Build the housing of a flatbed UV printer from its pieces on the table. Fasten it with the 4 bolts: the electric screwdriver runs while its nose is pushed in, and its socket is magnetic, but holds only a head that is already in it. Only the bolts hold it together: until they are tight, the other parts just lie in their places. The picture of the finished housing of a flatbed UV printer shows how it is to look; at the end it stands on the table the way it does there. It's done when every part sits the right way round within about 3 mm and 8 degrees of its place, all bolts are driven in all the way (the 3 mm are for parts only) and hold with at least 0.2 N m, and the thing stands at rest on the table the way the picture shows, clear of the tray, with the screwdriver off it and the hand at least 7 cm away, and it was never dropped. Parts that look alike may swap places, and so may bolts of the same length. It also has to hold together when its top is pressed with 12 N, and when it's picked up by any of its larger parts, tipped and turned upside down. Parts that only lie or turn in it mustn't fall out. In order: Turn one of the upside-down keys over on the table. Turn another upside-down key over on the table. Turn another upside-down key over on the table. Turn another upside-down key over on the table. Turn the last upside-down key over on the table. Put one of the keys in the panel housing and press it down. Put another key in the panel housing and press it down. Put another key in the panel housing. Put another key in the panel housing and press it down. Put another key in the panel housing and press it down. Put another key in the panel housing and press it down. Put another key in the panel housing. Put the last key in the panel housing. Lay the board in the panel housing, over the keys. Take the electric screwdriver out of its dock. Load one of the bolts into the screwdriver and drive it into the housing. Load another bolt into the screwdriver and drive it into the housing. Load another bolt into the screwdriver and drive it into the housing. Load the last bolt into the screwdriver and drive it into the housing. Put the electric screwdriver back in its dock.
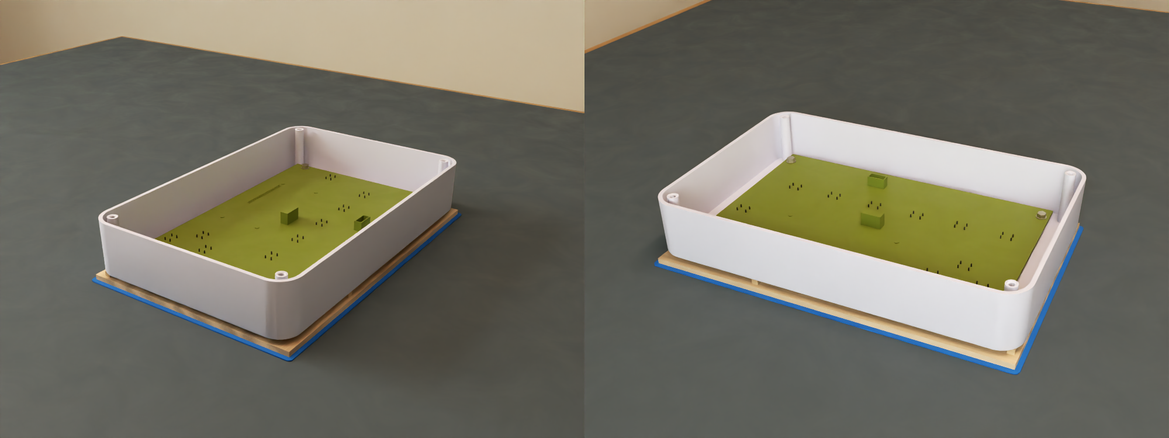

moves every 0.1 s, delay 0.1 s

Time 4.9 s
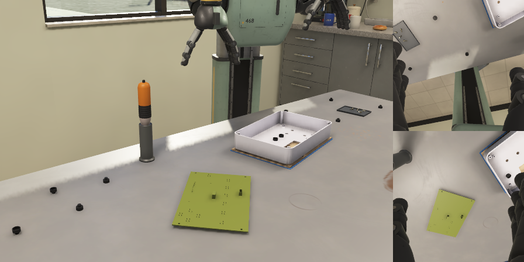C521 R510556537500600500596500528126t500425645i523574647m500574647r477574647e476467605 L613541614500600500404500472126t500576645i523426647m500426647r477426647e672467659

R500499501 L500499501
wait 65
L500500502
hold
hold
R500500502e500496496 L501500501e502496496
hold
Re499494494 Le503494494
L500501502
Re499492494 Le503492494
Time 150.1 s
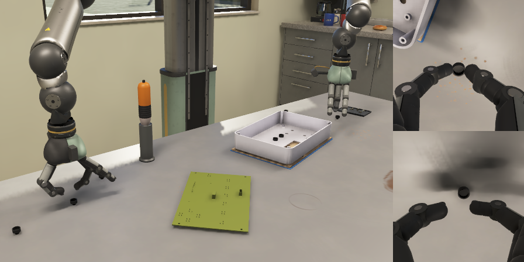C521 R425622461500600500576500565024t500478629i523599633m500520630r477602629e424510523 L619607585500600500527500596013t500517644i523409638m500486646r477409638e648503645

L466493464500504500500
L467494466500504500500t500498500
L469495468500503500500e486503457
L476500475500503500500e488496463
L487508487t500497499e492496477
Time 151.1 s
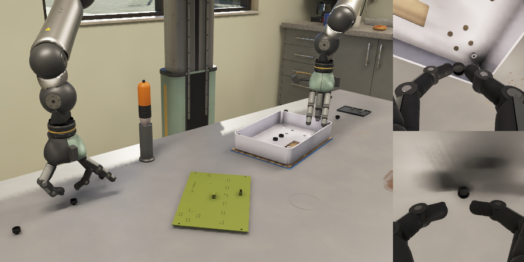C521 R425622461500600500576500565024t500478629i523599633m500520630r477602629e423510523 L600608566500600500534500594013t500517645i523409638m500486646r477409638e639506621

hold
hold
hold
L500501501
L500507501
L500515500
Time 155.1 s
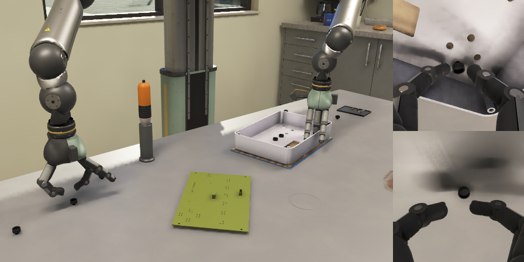C521 R425622461500600500576500565024t500478629i523599633m500520630r477602629e423510523 L600621565500600500534500594020t500520645i523400631m500482646r477398630e635513620

L500489501e504493498
L500491502r500497497
L500494501i500496496r500498498
Li500496496
L500499501
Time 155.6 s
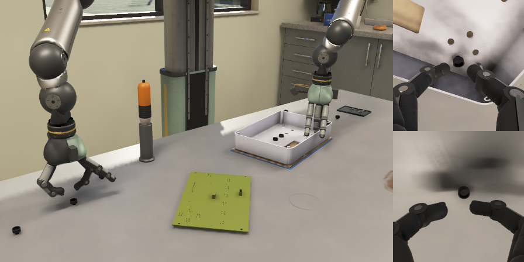C521 R425622461500600500576500565024t500478629i523599633m500520630r477602629e423510523 L600617565500600500534500594020t500520645i523401632m500482646r477401633e637511620

hold
Lr500498498
hold
Li500496496
hold
hold
hold
Li500496496
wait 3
Li500496496
L499500500498500499500
L497501498495500497500
L495502496493500495500
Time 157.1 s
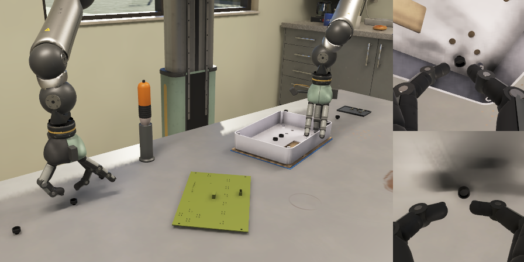C521 R425622461500600500576500565024t500478629i523599633m500520630r477602629e423510523 L600618564502600497534503594021t500520645i523402634m500482646r477404635e637511620

L494502494492500493500i500496496
L494502494492501493500r500496497
L496503495493501494500
L498504498495500496500
L498505500r500496496
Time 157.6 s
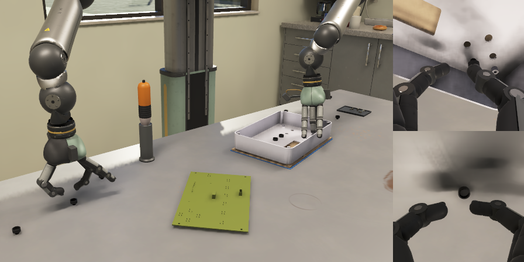C521 R425622461500600500576500565024t500478629i523599633m500520630r477602629e423510523 L597619561513598484535510593021t500520645i523403634m500482646r477401633e635514620

L499506501i500496497r500496496
L499506502
L500504502r500497498
L501503501i500496496
L502504501t500502501r500496496
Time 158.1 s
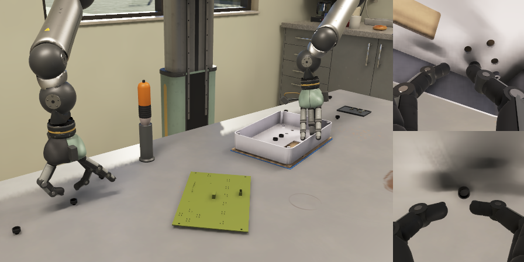C521 R425622461500600500576500565024t500478629i523599633m500520630r477602629e423510523 L597621561513598484535511593019t500518644i523400632m500482646r477400631e634515620

L504504501i500496497r500498498
Lt500504502i500497498
Li500497497
L503499501500500501500t500506502
L503494502i500498498
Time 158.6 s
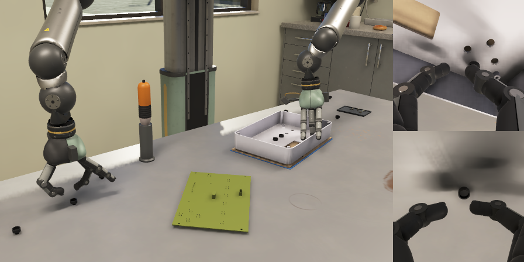C521 R425622461500600500576500565024t500478629i523599633m500520630r477602629e423510523 L597621561513598484535510593018t500517644i523399631m500482646r477398629e634515621

L503492504502500502500t500506502
L503493506505500505500t500501500
L504495507507500507500t500498500e502492495
L505495508508499507500
L504496506507499506500
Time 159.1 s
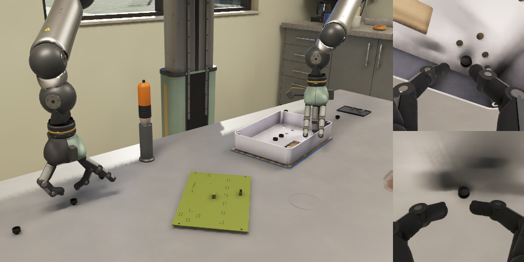C521 R425622461500600500576500565024t500478629i523599633m500520630r477602629e423510523 L599618564504600494534504594022t500521645i523399630m500482646r477398629e637511620

L503498505505500504500
L502499504503500502500
L500499502
hold
hold
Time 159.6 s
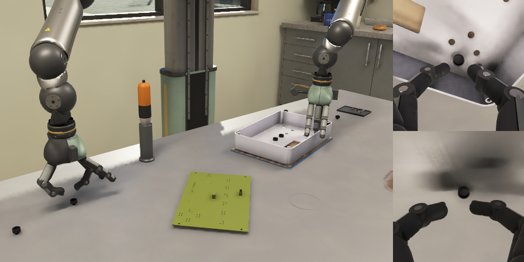C521 R425622461500600500576500565024t500478629i523599633m500520630r477602629e423510523 L600618565500600499533501594021t500520645i523399630m500482646r477398629e636511620

hold
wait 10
L500500500499500499500
L499501498496500497500
L497501496493501495500
L496501495491501493500
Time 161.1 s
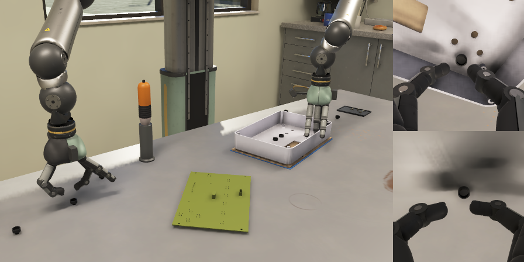C521 R425622461500600500576500565024t500478629i523599633m500520630r477602629e423510523 L600618564503600496534503594021t500520645i523399630m500482646r477398629e636511620

L496501495492500493500
L497501496493500494500
L498503497
L500506500498500498500
L502506501
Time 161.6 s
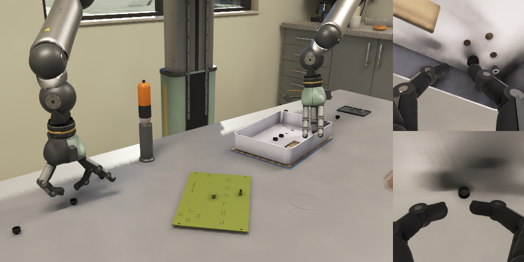C521 R425622461500600500576500565024t500478629i523599633m500520630r477602629e423510523 L598620561513598484535511593021t500520645i523399630m500482646r477398629e635514621

L502505502
L501503501
L499503502
L498503502t500501500
L497503501
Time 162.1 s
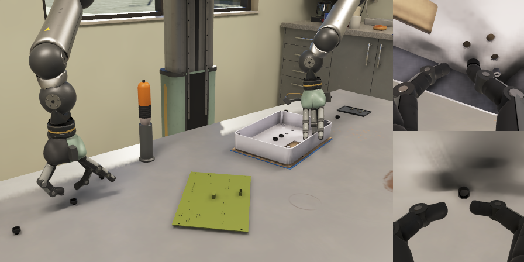C521 R425622461500600500576500565024t500478629i523599633m500520630r477602629e423510523 L599622561514598484535511593020t500519645i523399630m500482646r477398629e635514621

L496504501t500502500
hold
L497500502500500502500
L498494503
L500491504502500503500t500502501
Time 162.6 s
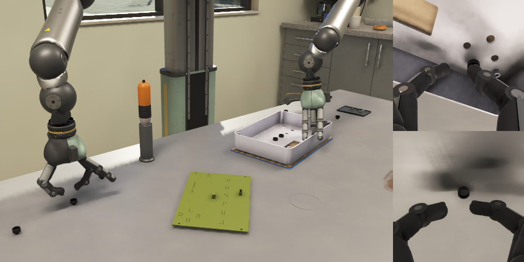C521 R425622461500600500576500565024t500478629i523599633m500520630r477602629e423510523 L598621561513598484535510593021t500520644i523399630m500482646r477398629e635515621

L503492505505500505500t500501501
L504495507507499507500t500500501
L505496508508499507500t500499500
L505497507507500506500
L503497505505500505500e500495494
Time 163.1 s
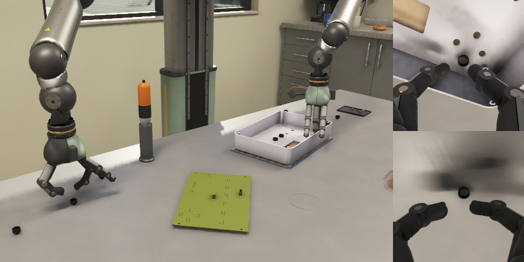C521 R425622461500600500576500565024t500478629i523599633m500520630r477602629e423510523 L600618564502600496534503594021t500521645i523399630m500482646r477398629e636512621

L501498503503500503500
L500499502
hold
hold
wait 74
L500499501500500499500
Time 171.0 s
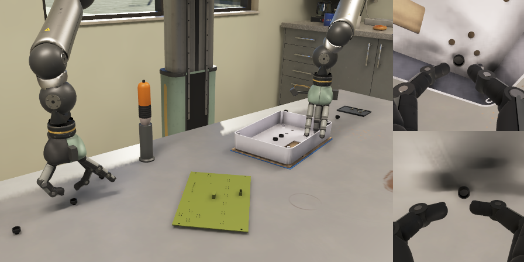C521 R425622461500600500576500565024t500478629i523599633m500520630r477602629e423510523 L600618565499600499534501594021t500520645i523399630m500482646r477398629e637511620

L499500499498500498500
L497501497495500496500
L496501496493500494500
L495501495491500493500
L496502495492501493500
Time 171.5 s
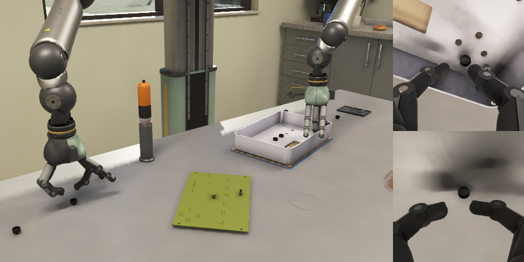C521 R425622461500600500576500565024t500478629i523599633m500520630r477602629e423510523 L599619563507599492534506594021t500520645i523399630m500482646r477398629e636512620

L498502496494501495500
L499503498497500497500
L500506501499500499500
L500506501
L500505502
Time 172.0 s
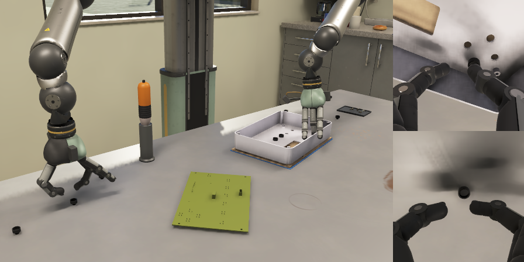C521 R425622461500600500576500565024t500478629i523599633m500520630r477602629e423510523 L598621561513598485535510593021t500520645i523399630m500482646r477398629e635514621

L500502502
L500500503
hold
L498500502t500502501
L498500501
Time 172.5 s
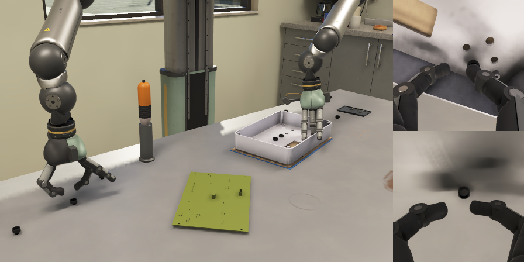C521 R425622461500600500576500565024t500478629i523599633m500520630r477602629e423510523 L598622561513598484535510593019t500519644i523399630m500482646r477398629e635515621

L498500500t500503501
L499500500
L500500500t500503501
L501500501
L501501502t500503501
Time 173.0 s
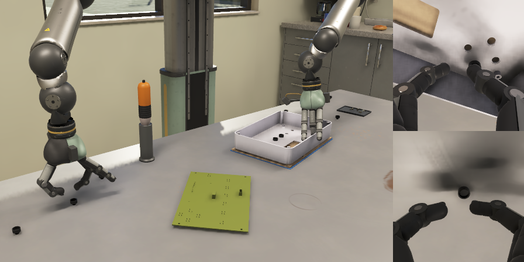C521 R425622461500600500576500565024t500478629i523599633m500520630r477602629e423510523 L598622560513598484535510593020t500520645i523399630m500482646r477398629e634515620

L501501503
L500500503
L500496503
L501491504501500501500
L503491505504499504500t500503501
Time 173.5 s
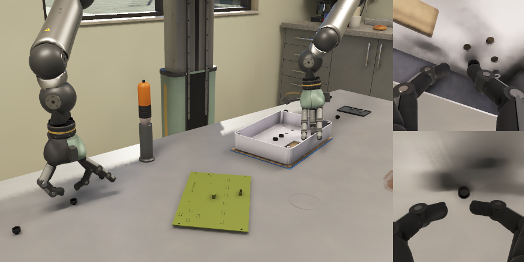C521 R425622461500600500576500565024t500478629i523599633m500520630r477602629e423510523 L598621561512598485535510593021t500520645i523399630m500482646r477398629e635515621

L504494506506499506500t500501500
L504496507508500507500t500499499e501493495
L505497507508500507500
L504497506506500505500
L503498505504499503500t500499500
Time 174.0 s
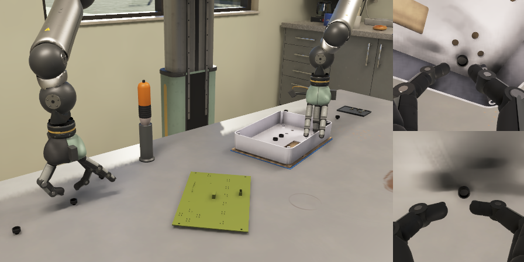C521 R425622461500600500576500565024t500478629i523599633m500520630r477602629e423510523 L600618564502600497534502594021t500521645i523399630m500482646r477398629e636511620

hold
hold
hold
hold
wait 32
L501500503501500500500
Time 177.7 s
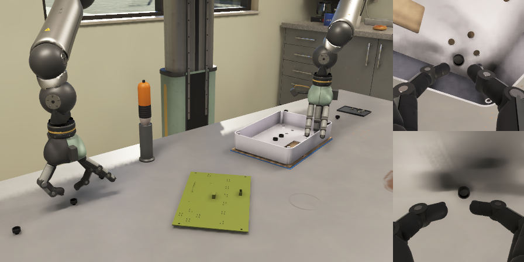C521 R425622461500600500576500565024t500478629i523599633m500520630r477602629e423510523 L600618565500600499533500594021t500520645i523398630m500482646r477398629e636511620

L502500506504500499500
L503501508506500498500
L504502509507501497500
L503503507505500498500
L502504504
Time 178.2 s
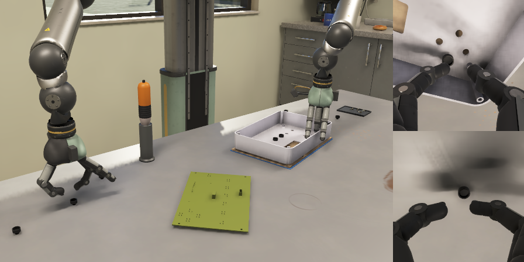C521 R425622461500600500576500565024t500478629i523599633m500520630r477602629e423510523 L602619568503600509533491594021t500520645i523398630m500482646r477398629e634512616

L502506502501500500500
L502506501
L501504501
L499502502
L498502503m500499501
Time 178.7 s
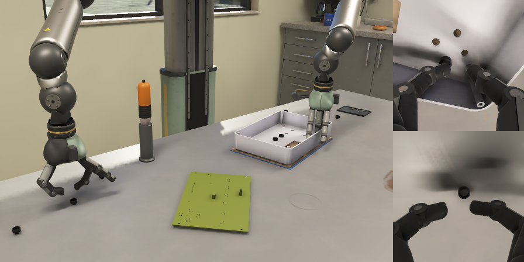C521 R425622461500600500576500565024t500478629i523599633m500520630r477602629e423509523 L603622568503599510533490594020t500520645i523398630m500483646r477398629e633513616

L497503503m500498501
L498501502
Lm500498501
L500497501
L500492500
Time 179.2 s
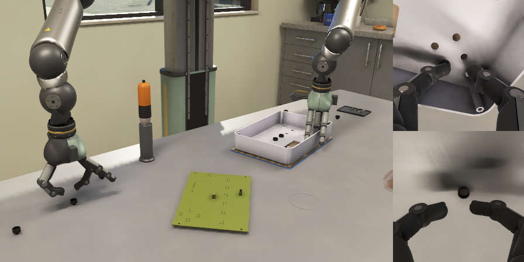C521 R425622461500600500576500565024t500478629i523599633m500520630r477602629e423510523 L602622569503599510533490594020t500520645i523398630m500482646r477398629e633513616

L499489498497500501500m500498501
L498491495494500502500m500499500
L497494493493500502500m500500499
L498495494494500502500
L499497496496500501500m500501500
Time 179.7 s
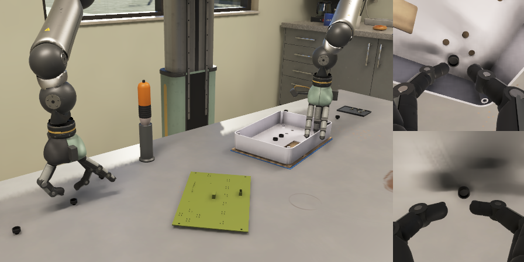C521 R425622461500600500576500565024t500478629i523599633m500520630r477602629e423510523 L600618565500600501533499594021t500520645i523398630m500481646r477398629e636511620

hold
L500499500
hold
hold
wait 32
L499500500498500499500
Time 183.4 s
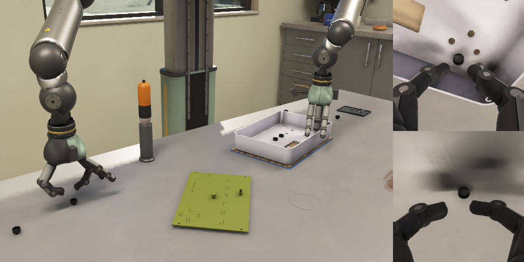C521 R425622461500600500576500565024t500478629i523599633m500520630r477602629e423510523 L600618565500600500533500594021t500520645i523398630m500482647r477398629e636511620

L498501498496500497500
L497501497494501495500
L495501495491501493500e500501500
L496501495491500493500
L496501496493500494500
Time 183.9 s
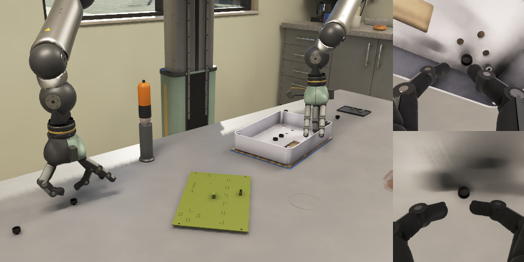C521 R425622461500600500576500565024t500478629i523599633m500520630r477602629e423510523 L599619562509599489535507594021t500520645i523398630m500482647r477398629e636512621

L498503499
L500506501
L502506502499500500500
L501505503
L501504502
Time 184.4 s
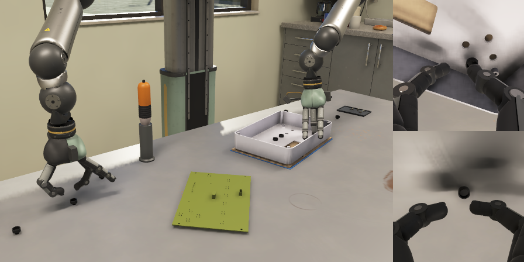C521 R425622461500600500576500565024t500478629i523599633m500520630r477602629e423510523 L599621561512598484535511593020t500520645i523398630m500482647r477398629e635514621

L499503501
L498503500
L497503500t500502501
Lt500502501
Lt500503501
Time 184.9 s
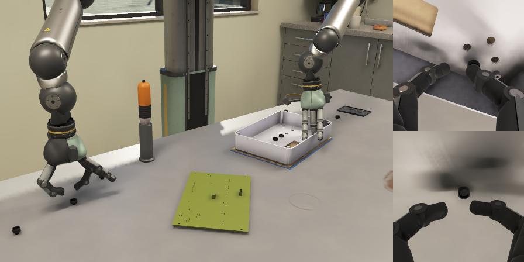C521 R425622461500600500576500565024t500478629i523599633m500520630r477602629e423510523 L598622561513598484535511593019t500518644i523398630m500482647r477398629e635515621

L499497503t500504501
L499492503
L501490504502500502500
L503492505505500505500t500502501
L505495507508500506500t500499500
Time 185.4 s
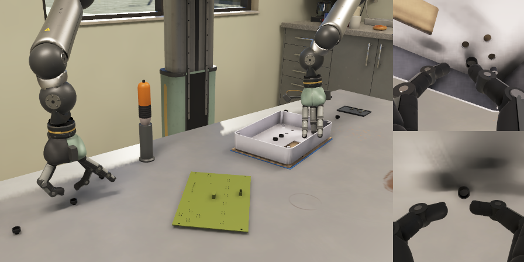C521 R425622461500600500576500565024t500478629i523599633m500520630r477602629e423510523 L598619562511598486535509593022t500521645i523398630m500482647r477398629e636514621

L505496507509499507500
L504496506507499506500
L503497506505500505500
L502498504503500503500
hold
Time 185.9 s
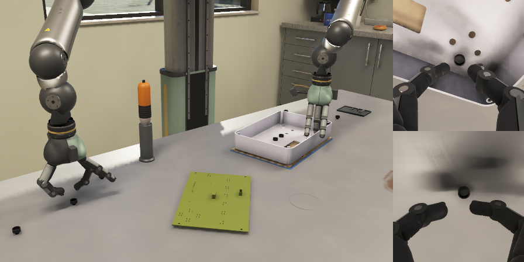C521 R425622461500600500576500565024t500478629i523599633m500520630r477602629e423510523 L600618565500600499534501594021t500521645i523398630m500482647r477398629e636511620

hold
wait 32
Rt500498502m500501502
Rt500490510m500511510
Rt500472517m500531517
Rt500455515m500545514
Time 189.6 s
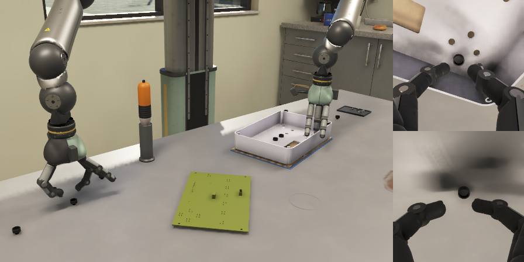C521 R425622461500600500576500565036t500473635i523599633m500527637r477602629e423510523 L600618565500600500533501594021t500521645i523398630m500482647r477398629e636511620

Rt500459508m500541506
Rt500471500m500525499
Rt500485497
hold
hold
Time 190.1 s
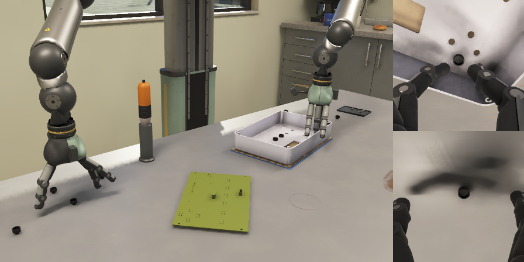C521 R425622461500600500576500565126t500426646i523599633m500573647r477602629e423510523 L600618565500600500533501594021t500521645i523398630m500482647r477398629e636511620

hold
hold
hold
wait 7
R500493501 L500494502m500499500
R500483501 L500484502
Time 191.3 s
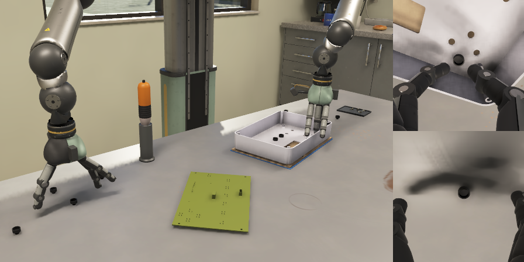C521 R425622461500600500576500565126t500424645i523599633m500574647r477602629e423510523 L600618565500600500533501594021t500521645i523398630m500482647r477398629e636511620

R500478502500501500500t500502501m500499500 L502473503t500501500m500498500
R500480502501503500500t500506503i500503497m500492503r500499501 L504465507m500499500e512480503
R500486502502506500500t500514504i500501499m500479505r500495504 L511467517500501500500m500499500
R501493501502507500500t500524506i500498501m500463506r500494505 L519479531501503500500t500501500
R501498501502508500500t500523504i500496503m500466503r500494505 L525489540501504500500t500501500m500499500
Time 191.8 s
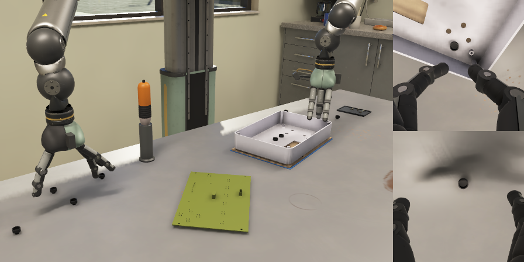C521 R425613460500600502579499562119t500429647i523598633m500566649r477601630e420505523 L602604568500600499534501594023t500521645i523398630m500480647r477398629e642504624

R501499502502508500500t500525502i500495503m500464498r500494505 L527493543500504500500
R501498502503508500500t500514499i500496503m500484497r500493505 L526495543500504500500t500501500m500499500
R501498501503508500500t500491495i500513489m500510494r500507494 L526495543500504500500
R501499500502508500500t500497495i500515488m500518496 L526495543500504500500t500501500m500499500
R500500501502508501500t500498495i500512490m500519497 L526496543500504500500e505484545
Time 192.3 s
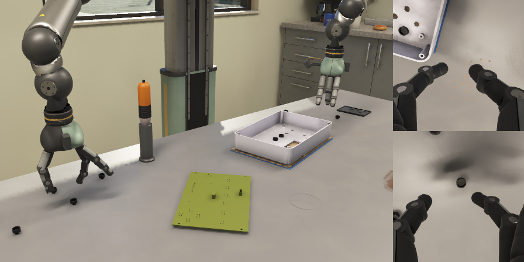C521 R426613460501600507588496547063t500451649i523594636m500532649r477596634e425507520 L618599593500600499542501591026t500522645i523398630m500479647r477398629e651496654

R500499501503508501500t500508497i500506494m500505499 L526497542500504500500t500501500
R501499501503508501500t500503498i500503497m500504499 L527496542500504500500
R501498501502508501500i500502498m500501499 L527495543500504500500t500501500m500499500
R500499501502509501500t500501500m500501500 L527495544500504500500
R500500502502509501500t500503500m500496500 L526495542500504500500t500501500
